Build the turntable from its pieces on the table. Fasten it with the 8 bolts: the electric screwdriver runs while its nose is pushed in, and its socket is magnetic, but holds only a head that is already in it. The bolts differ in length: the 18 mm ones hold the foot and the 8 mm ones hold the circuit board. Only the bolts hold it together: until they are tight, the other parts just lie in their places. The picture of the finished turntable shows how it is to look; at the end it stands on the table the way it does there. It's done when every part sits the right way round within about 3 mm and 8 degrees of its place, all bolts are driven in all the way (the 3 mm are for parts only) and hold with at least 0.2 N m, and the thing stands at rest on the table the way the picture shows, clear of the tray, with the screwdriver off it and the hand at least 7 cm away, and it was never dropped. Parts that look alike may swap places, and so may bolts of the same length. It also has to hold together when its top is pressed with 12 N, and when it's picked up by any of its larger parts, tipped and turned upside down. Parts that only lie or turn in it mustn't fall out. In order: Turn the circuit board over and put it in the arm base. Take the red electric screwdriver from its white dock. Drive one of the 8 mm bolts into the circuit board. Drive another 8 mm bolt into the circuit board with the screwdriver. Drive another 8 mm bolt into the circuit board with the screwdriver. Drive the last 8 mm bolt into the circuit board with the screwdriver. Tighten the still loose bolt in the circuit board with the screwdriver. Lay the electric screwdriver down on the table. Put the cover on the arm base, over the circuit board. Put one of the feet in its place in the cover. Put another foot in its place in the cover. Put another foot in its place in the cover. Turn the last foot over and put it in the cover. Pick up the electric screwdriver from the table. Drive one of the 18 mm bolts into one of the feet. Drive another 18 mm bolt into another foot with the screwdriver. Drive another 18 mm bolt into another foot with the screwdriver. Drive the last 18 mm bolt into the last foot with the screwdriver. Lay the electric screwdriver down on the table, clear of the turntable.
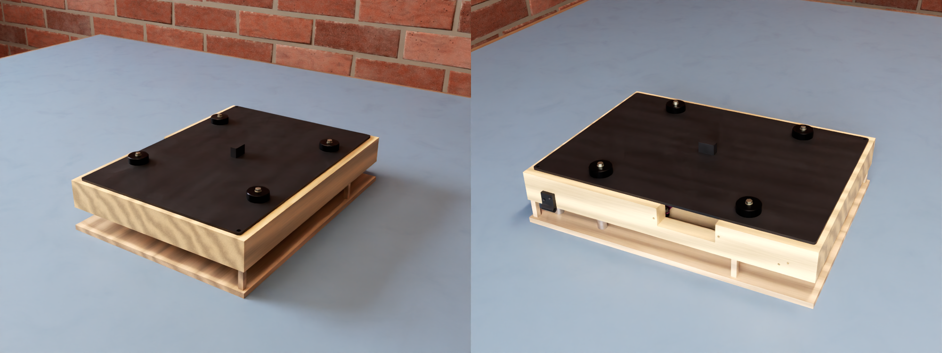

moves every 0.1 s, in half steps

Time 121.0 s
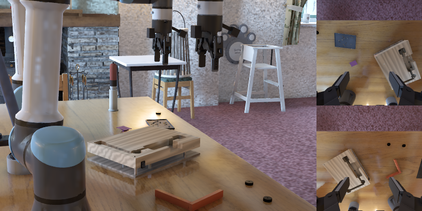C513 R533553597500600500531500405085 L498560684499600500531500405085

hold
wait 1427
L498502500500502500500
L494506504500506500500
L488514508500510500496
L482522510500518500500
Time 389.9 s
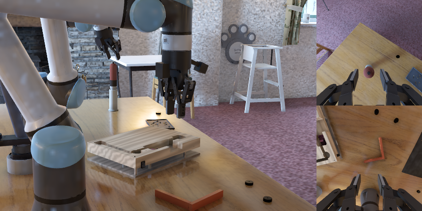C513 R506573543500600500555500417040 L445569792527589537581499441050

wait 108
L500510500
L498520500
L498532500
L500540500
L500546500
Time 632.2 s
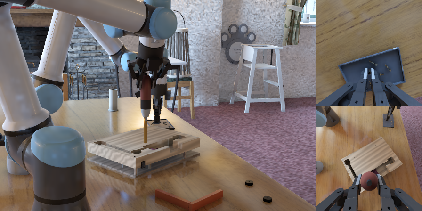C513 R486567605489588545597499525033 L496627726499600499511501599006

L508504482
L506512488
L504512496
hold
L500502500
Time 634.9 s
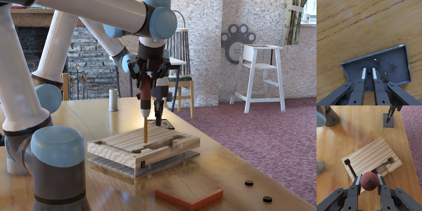C513 R486567605489588545597499525033 L498628724499600499511501599016

L494482502500500500496
L488484504
L482494504
hold
hold
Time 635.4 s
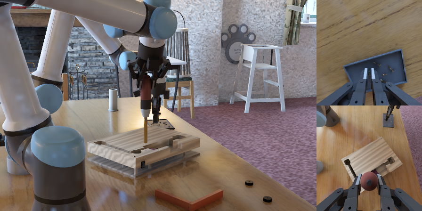C513 R486567605489588545597499525033 L495626724499600499511501599007

L500498500
hold
L500500500
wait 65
L500504500
L500508498
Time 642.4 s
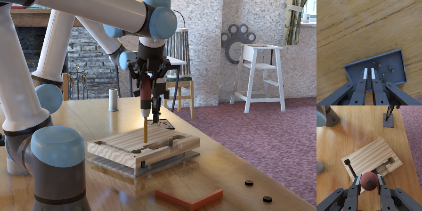C513 R486567605489588545597499525033 L495626724499600499511501599007

L500510498
L502508500
L500508500
L500508500
L500508500
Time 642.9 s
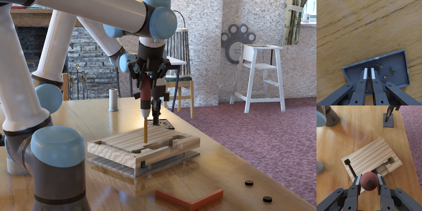C513 R486567605489588545597499525033 L495628724499600499511501599007

L500508500
L500500500
hold
hold
hold
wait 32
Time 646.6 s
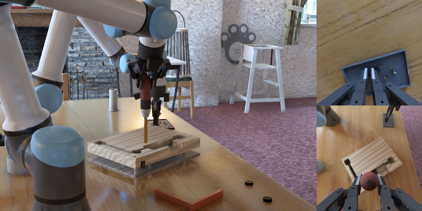C513 R486567605489588545597499525033 L495629724499600499511501599007

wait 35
L500502500
hold
hold
L500502500500500500493
hold
hold
hold
R500496500 L498500500
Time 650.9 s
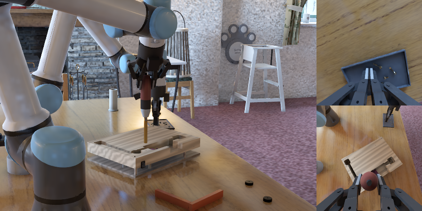C513 R486567605489588545597499525033 L495629724499600499511501599001

R502486502 L498488500
R504476508 L500474498498502500500
R512474526 L504460492494508502500
R523476546 L506458488492514504500
R533478565 L508468482486520506500
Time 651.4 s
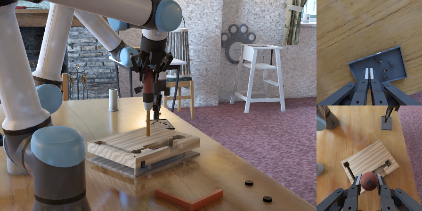C513 R489562611489589545597499525033 L495621723498600496517504598001

R537478577 L512482478482524508500
R539480581 L512490474480528508500
R537480581 L513492472480530506500
R537480581 L512492474478530504500
R539480581 L512492474476528504500
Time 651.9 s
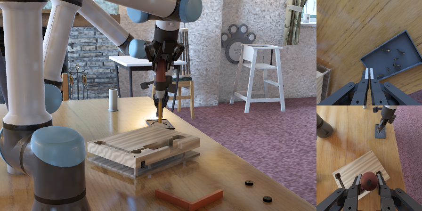C513 R499556633489589545597499525033 L499618716490597480541522588001

R537478581 L512492474476528504500
R537478581 L514492474476528502500
R537478581 L514492474476528500500
R535480577 L513492472476528500500
R529482567 L513492472474528500500
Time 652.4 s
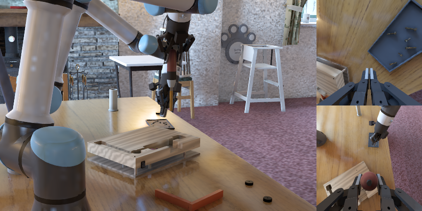C513 R508551655489589545597500525033 L502615709481591463562540567001

R525484552 L512492474474526498500
R519488536502502500500 L512492474474526498500
R512492524 L512490474474526496500
R506494512 L512492476474524496500
L512492476472524493500
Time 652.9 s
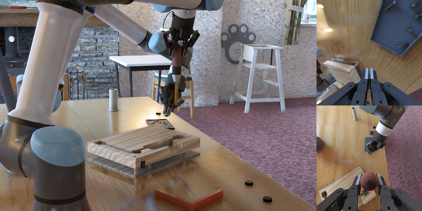C513 R513549665489589545597499525033 L506612701474581448577550539001

L512492474472524493500
L512490474472522493500
L512490474470522493500
L514492476470520491500
L512492474470520489500
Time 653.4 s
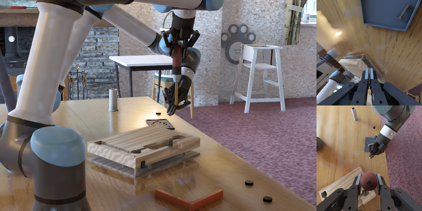C513 R513549664489588545597499524033 L509610695467568434586550508001

L512492474470520489500
L512490474470518489500
L512490476470516489500
L512492476470516487500
L512492474468516487500
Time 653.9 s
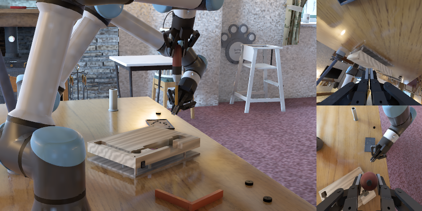C513 R513549664489588545597499524033 L513607688462553424591537480001

L512492474468514487500
L512492476468514487500
L512490474468512485500
L511490472468512485500
L509492466468510485500
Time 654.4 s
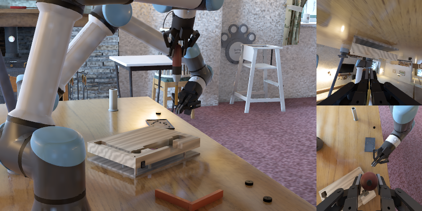C513 R513549664489588545597499524033 L516605680458535416591515461001

L503498460472508487500
L493504452478506490500
L485508450486504494500
L485508462
L488506476
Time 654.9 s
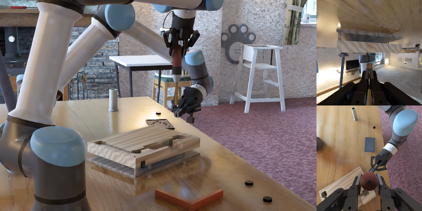C513 R513549664489588545597499525033 L515606669456524413589501455001

hold
hold
L500500500
L500500500498500500500
L500500500
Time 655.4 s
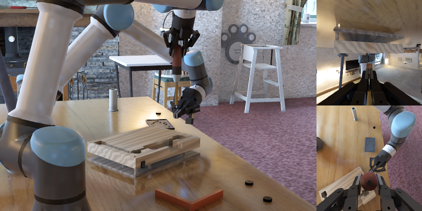C513 R513549664489588545597499524033 L514606667456523413589501455001

hold
hold
hold
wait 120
R500500500
R498506498
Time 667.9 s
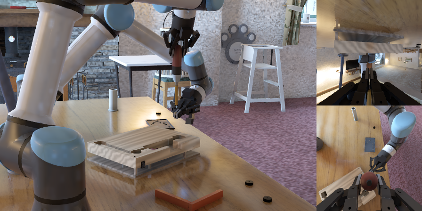C513 R513549664489588546597499525033 L514606667456523413589501455001

R498514496
R498520496
R500522498
R500518498
R500512498
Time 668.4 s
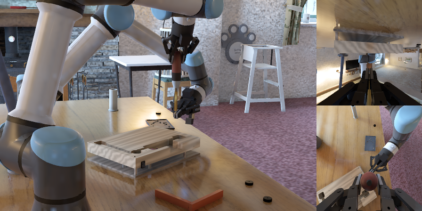C513 R512555664489588546597499525033 L514606667456523413589501455001

R504506500
R504504502
R500502504
R494500502
R494500498 L500498500
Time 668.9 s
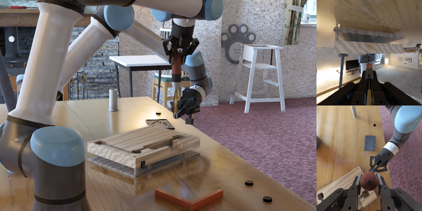C513 R512556664489588545597499525033 L514606667456523413589501455001

R496500494
R500502492
R504502496
R506502502
R504502504
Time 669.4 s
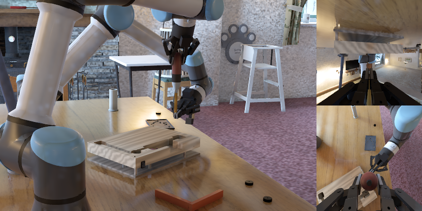C513 R513556664489588546597500525033 L514606667456523413589501455001

R500502504
R496500502
R496500500
R496500496
R500502496
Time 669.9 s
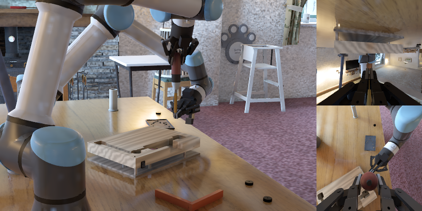C513 R512556663490588546597499524033 L514606667456523413589501455001

R504502498
hold
R502502502
R500502504
R498502504
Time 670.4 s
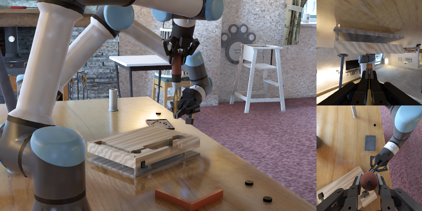C513 R512556664489588545597500525033 L514606667456524413589501455001

hold
R500502498
hold
hold
R500502500500500500500
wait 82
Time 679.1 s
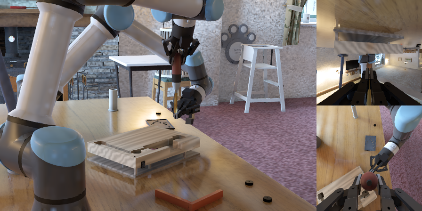C513 R512556664489588546597500525033 L514606667456524413589501455001

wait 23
R498500500500504500500
R498500502500520500500
R498498502500532500500
R498498500500538500500
R500498500500538500500
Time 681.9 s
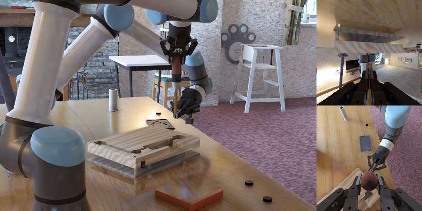C513 R512556664499588547600499504033 L514606667456523413589501455002

R500498500500538500500
R498500500500538500500
R498498502500538500500
R498498500500538500500
R498498500500536500500
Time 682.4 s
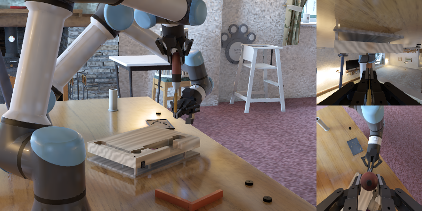C513 R512555664515588544595500468033 L514606667456523413589501455002

R500500500500538500500
R500500502500538500500
R498498502500538500500
R498498500500536500500
R498500500500538500500
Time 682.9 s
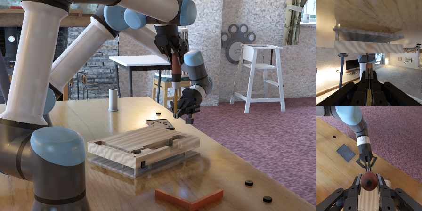C513 R512555664530588536577500437033 L514606667456523413589501455002

R498500500500538500500
R498498500500538500500
R500498500500538502500
R498500502500532500500
R498500502500518500500
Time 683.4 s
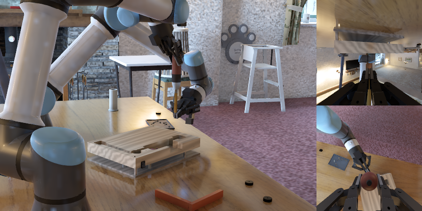C513 R512556664541588524551500414033 L514606667456523413589501455001

R498500500
hold
hold
hold
hold
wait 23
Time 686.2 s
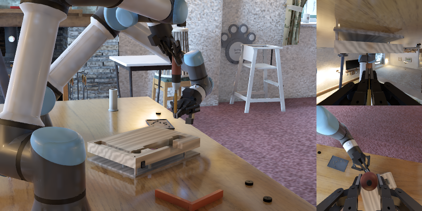C513 R512556664542588523549500413033 L514606667456523413589501455002

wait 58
R500498500500500502500
hold
hold
hold
hold
hold
hold
hold
hold
hold
hold
hold
hold
hold
hold
hold
hold
hold
hold
hold
hold
hold
hold
hold
hold
hold
L500502500500500500514
L500502500500500500505
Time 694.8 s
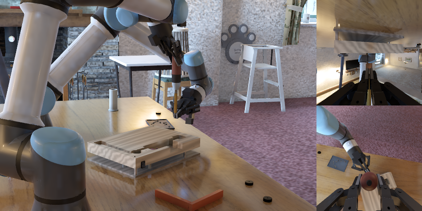C513 R512556664541588523549500413033 L514606667456523413589501455003

R498498500 L500500500
R500498500
hold
hold
hold
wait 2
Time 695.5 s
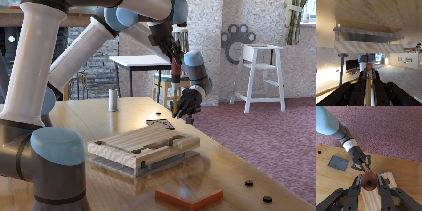C513 R512556664541588523549500413033 L514606667456523413589501455011

hold
hold
hold
hold
hold
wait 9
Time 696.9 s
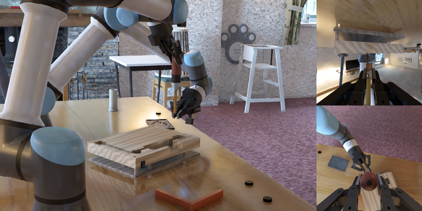C513 R512556664541588523549500413033 L514606667456523413589501455011

hold
hold
hold
hold
hold
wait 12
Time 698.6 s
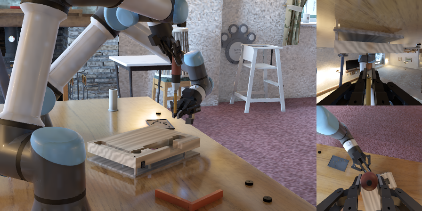C513 R512556664541588523549500413033 L514606667456523413589501455011

hold
hold
hold
hold
hold
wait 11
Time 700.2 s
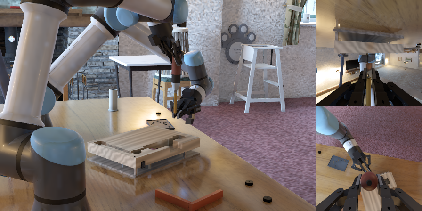C513 R512556664541588523549500413033 L514606667456523413589501455011

hold
hold
hold
hold
hold
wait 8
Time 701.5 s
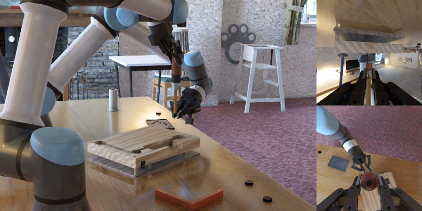C513 R512556664541588523549500413033 L514606667456523413589501455011

hold
hold
hold
hold
hold
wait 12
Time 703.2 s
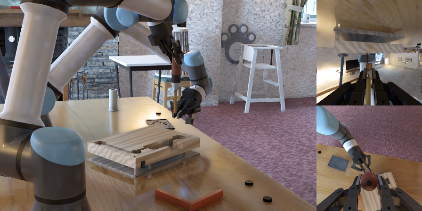C513 R512556664541588523549500413033 L514606667456523413589501455011

hold
hold
hold
hold
hold
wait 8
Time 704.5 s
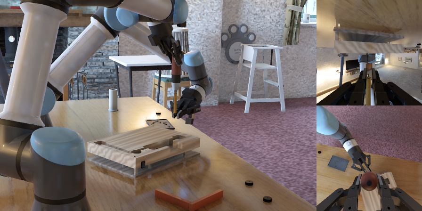C513 R512556664541588523549500413033 L514606667456523413589501455011

hold
hold
hold
hold
hold
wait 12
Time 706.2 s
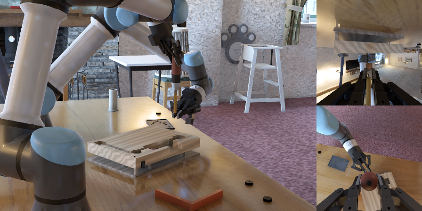C513 R512556664541588523549500413033 L514606667456523413589501455011

hold
hold
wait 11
R500490498 L504498508
R500478494 L510496520
R494480474 L513494534506498500500
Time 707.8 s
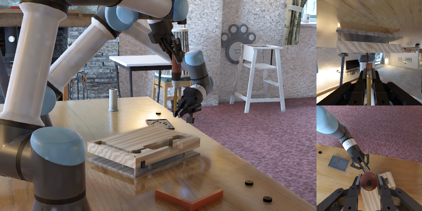C513 R512553663541588523549500413033 L515605670456524413589501455011

R487496448 L511494546512498500500
R483508426 L507494550516498500500
R482514412 L499502544522496502500
R480512406 L491506540528494503500
R478512406 L487506544532492503500
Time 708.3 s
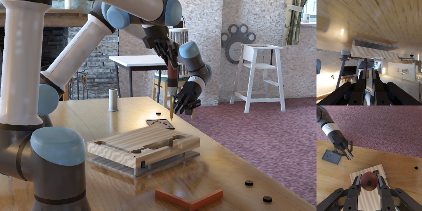C513 R507556641541588524549501413033 L515605683459540418591511460011

R478512406 L485508546534492503500
R476514404 L485508546536490501500
R476512406 L487508546538490501500
R478512408 L487506546538488501500
R483518422 L487508546536488499500
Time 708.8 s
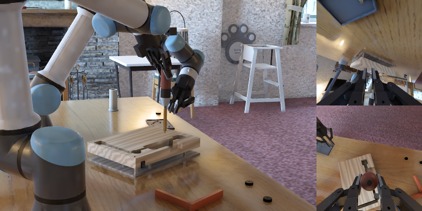C513 R501560617541588524549501413033 L511608694465562430594524474011

R489524442 L487508548534488497500
R493528466 L487508548534486497500
R496524486 L487508548534484497500
R500516498 L485508548534484497500
R500506500 L485508548534484497500
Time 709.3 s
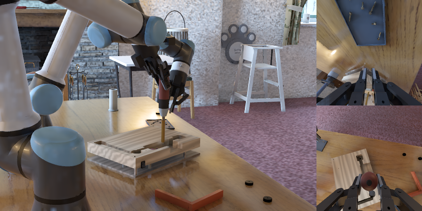C513 R500567609541588523549500413033 L507610709475583450596527497011

L487508548534484495500
L487508548534482495500
L487508548532482493500
L487508548532482491500
L485508548532482491500
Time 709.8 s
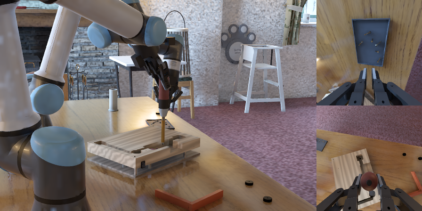C513 R500567609541588523549500413033 L504613722487596474596518521011

L485508548530482491500
L487514546528482491500
L489522544528482489500
L491536534524484490500
L494548524516490492500
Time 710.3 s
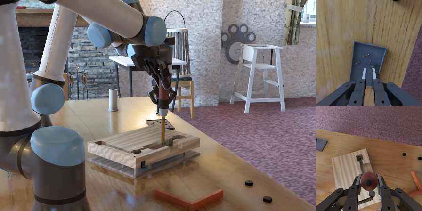C513 R500567609541588523549500413033 L501618733497600495592504538011

L496546512510496496500
L498534504504498498500
L500520500
hold
hold
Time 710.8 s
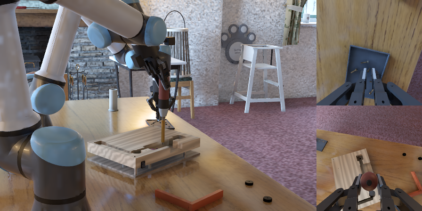C513 R500567609541588523549500413033 L500626735499600499591501541011

hold
hold
hold
hold
hold
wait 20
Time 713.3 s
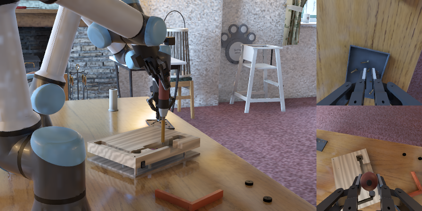C513 R500567609541588523549500413033 L500626735499600499591501541011

hold
hold
hold
hold
hold
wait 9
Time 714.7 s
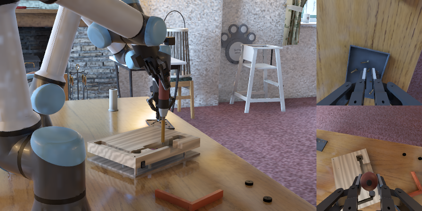C513 R500567609541588523549500413033 L500626735499600499591501541011

hold
hold
hold
hold
hold
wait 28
